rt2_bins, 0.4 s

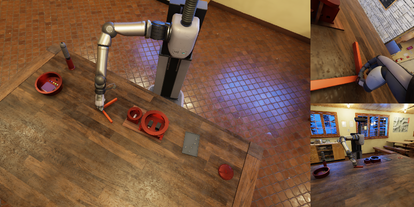R 464 -432 17, 4 1 -100, 100 6 4, 0, tips 15 34 90, 16 45 91, 6 37 56, -8 35 50. Base. Camera 1067 -117 1168, -52 1 -85, -14 99 10

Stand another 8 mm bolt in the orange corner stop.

0 128 128 128 128 128 128 255 128 126 129 128 131 129 128 128 128 128 128 128 128 128 128
